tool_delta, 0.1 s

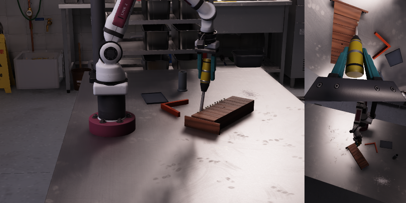R 199 445 1713, 3 99 15, -89 -4 46, 37. Camera 621, 0 30 95, 100 1 0

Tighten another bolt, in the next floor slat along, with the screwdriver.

R484496506497511500490
